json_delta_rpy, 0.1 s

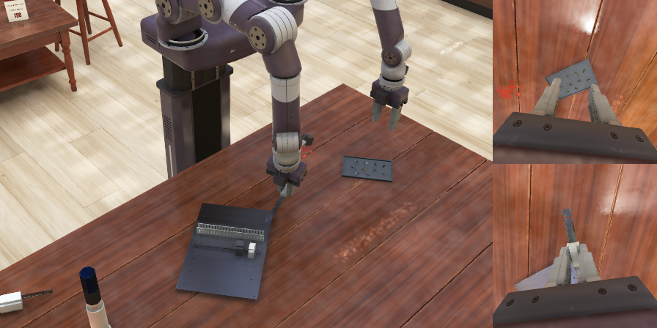R 397 -119 89, -17 23 -96, 94 33 -9, 19. L 424 251 153, 1 0 -100, 100 6 1, 49. Base. Camera 1261 -1045 1218, -57 52 -64, 67 75 1

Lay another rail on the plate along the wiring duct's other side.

{"right": {"position": {"x": -2.5, "y": -6.3, "z": -0.3}, "rotation": {"roll": -1.6, "pitch": 0.3, "yaw": -3.7}, "grip": 0.11}}
